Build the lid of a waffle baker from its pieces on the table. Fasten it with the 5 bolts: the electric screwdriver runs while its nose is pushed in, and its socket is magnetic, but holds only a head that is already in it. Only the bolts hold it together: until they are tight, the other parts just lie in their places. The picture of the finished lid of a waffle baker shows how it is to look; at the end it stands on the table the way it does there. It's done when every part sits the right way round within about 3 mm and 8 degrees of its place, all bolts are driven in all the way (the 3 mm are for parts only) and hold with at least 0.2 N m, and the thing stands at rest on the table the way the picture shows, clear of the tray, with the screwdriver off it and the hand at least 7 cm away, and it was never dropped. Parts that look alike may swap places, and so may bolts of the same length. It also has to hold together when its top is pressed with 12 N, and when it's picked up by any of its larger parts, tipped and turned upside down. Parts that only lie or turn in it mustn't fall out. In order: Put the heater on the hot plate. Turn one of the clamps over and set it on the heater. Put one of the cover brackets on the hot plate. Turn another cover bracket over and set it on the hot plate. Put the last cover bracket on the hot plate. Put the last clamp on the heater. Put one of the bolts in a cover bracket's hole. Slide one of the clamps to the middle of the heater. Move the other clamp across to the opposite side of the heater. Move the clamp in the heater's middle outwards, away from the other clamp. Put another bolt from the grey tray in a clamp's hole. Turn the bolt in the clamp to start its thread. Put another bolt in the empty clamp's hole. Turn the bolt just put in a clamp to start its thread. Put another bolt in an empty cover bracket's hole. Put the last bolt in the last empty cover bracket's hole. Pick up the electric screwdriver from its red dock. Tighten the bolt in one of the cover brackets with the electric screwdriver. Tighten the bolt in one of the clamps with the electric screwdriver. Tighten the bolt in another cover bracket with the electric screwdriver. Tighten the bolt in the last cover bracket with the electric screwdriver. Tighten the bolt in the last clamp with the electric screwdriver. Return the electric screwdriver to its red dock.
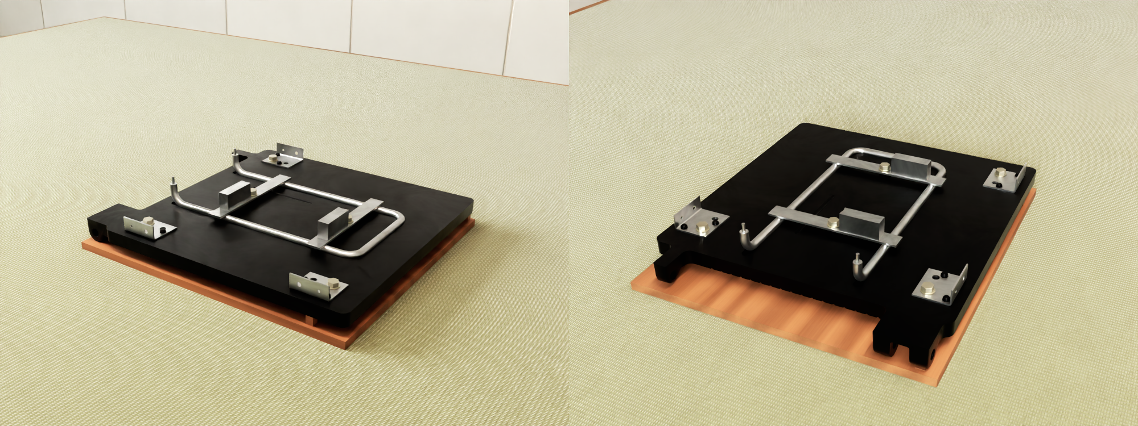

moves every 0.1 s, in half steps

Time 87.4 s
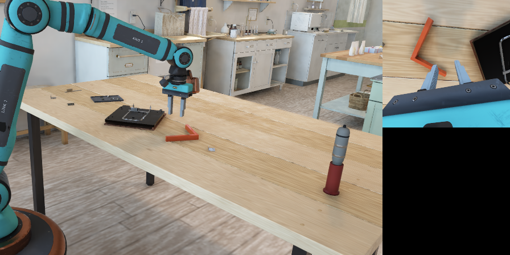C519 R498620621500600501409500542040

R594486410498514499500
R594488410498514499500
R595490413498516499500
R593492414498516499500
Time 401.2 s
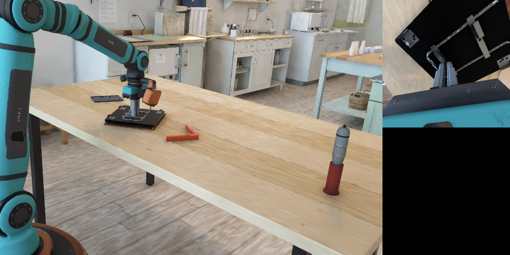C519 R452630642500600500556500583006

hold
R501498498498506499508
hold
R501498498500500500500
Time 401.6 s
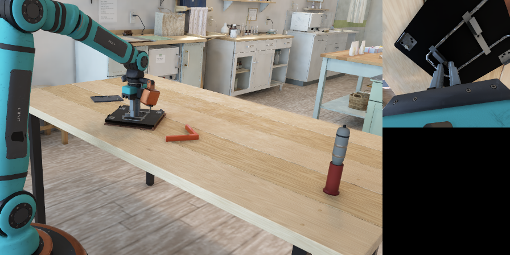C519 R453630642500600499560500580014

hold
hold
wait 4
R498496499500492500500
R500496500500476500500
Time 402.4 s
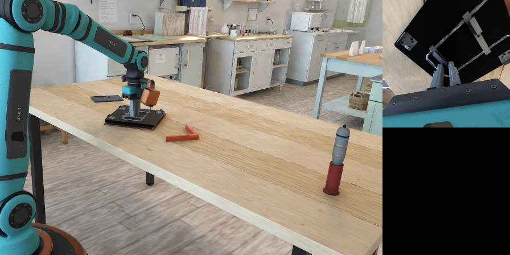C519 R452630642500600499559500581014

R501496502500456500500
R501498502500442500500
R501498502500434500500
R499496502500432500500
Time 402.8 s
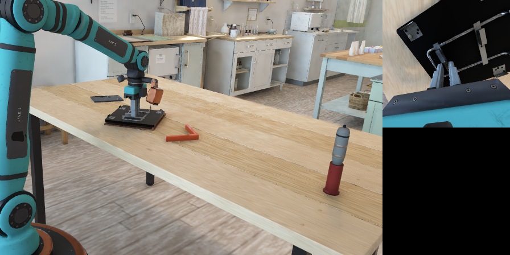C519 R453630643500600499531500595014

R501496502500432500504
R501496504500432500500
R501498504502434501500
R499496502502436501500
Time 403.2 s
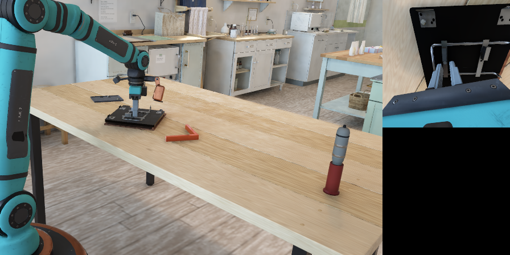C519 R453630644500600499490501599018

R500496500500446500500
R500496500500458500500
R500498500500474500503
R500498500500486500500
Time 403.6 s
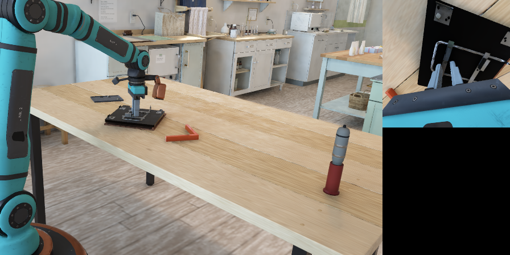C519 R453630644500600500462501593021

R501498498500496500494
hold
hold
hold
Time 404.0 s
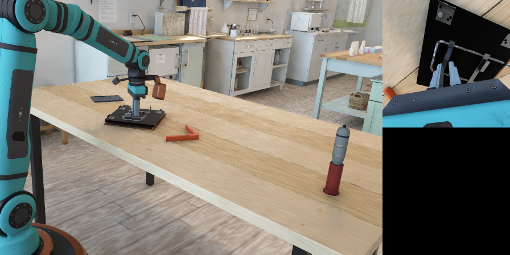C519 R453630644500600499461501592015

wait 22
R496498499
R494500498502498501500
hold
hold
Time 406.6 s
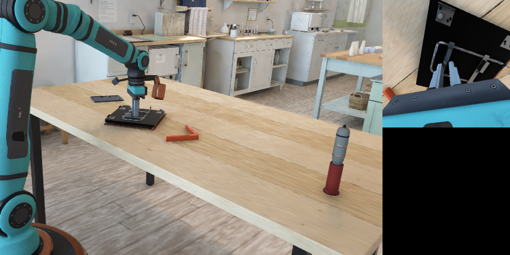C519 R453630645500600500460500592015

hold
R499498498500500500492
hold
hold
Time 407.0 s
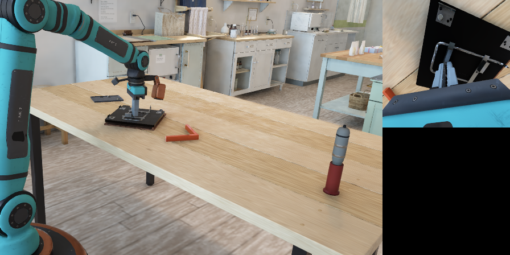C519 R452630644500600500460500592006

R501498498500500500497
hold
hold
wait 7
R499498496501520498500
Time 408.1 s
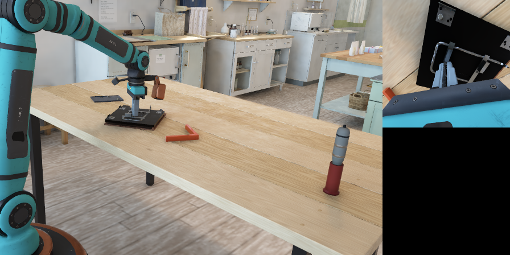C519 R453630644500600500460500592006

R500500494501558498500
R500500492499592498500
R498502491498610499500
R498500491500614500500
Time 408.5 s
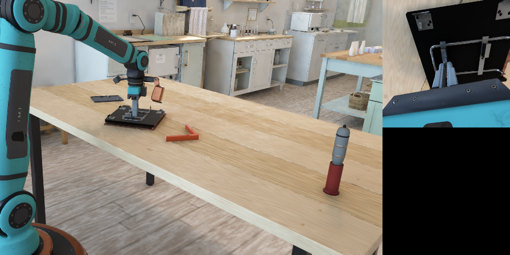C519 R453630643501600500513500599006

R496500491500614500500
R498500493500594500500
R497500495499556502500
hold
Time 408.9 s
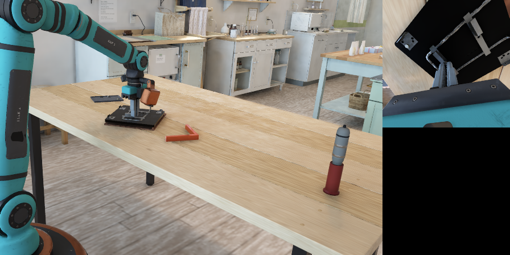C519 R452630642500600500559500581006

hold
R501498498498500499508
hold
hold
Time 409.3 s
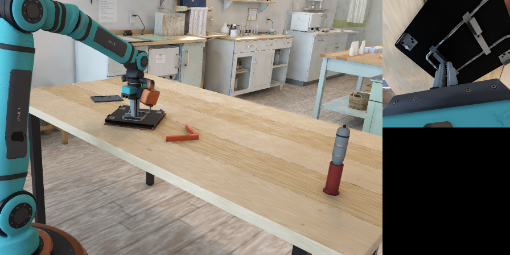C519 R452630642500600499560501580006

hold
hold
hold
R500498500500478500500
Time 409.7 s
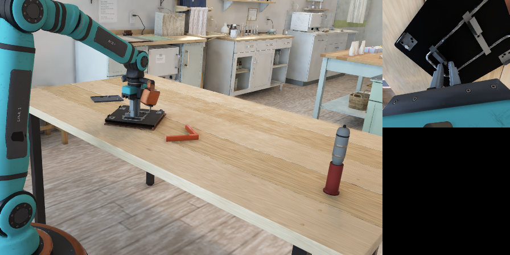C519 R453630642500600499559501580014

R499498502502442501500
R501498504502408501500
R501496504500392500500
R501496504500386500500
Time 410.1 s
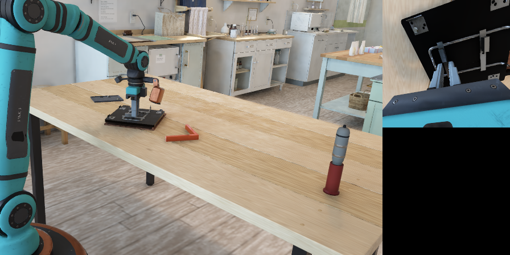C519 R453630643500600499510501599014

R499496504500386500500
R497498503502406501500
R498498501502444501500
R498498499500478500493
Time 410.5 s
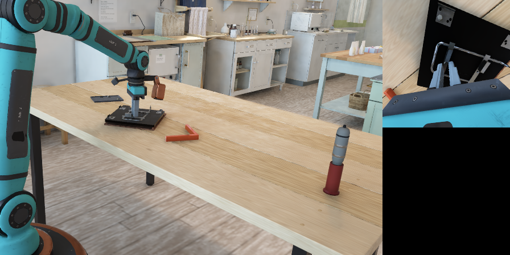C519 R452630644500600500460500592010

hold
R501498498500502500497
hold
hold
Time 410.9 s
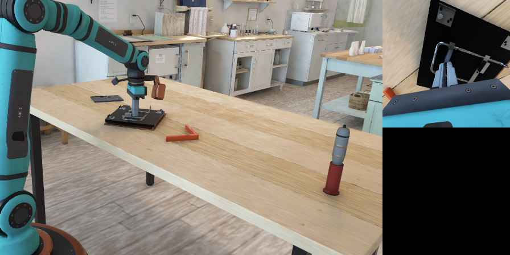C519 R452630644500600500460500592006

hold
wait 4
R501498496501514498500
R502500494501550498500
R502502492501584498500
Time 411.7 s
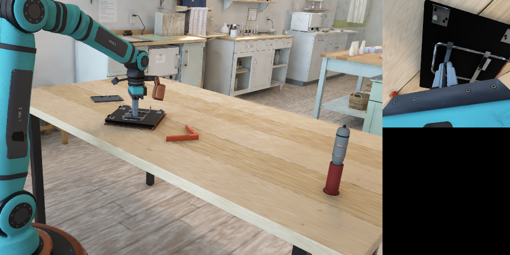C519 R452630644501600500470500595006

R501502490500606500500
R501502490500614500500
R499500489500616500500
R498500491498600499500
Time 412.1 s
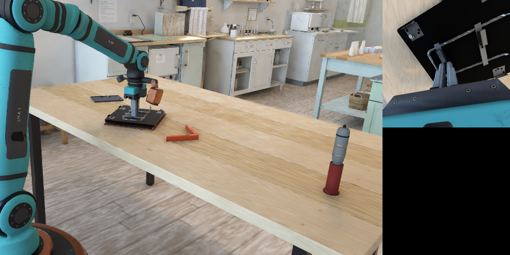C519 R452630643500600500543500590006

R498500493498564499500
R499498496
hold
R501498498498502499508
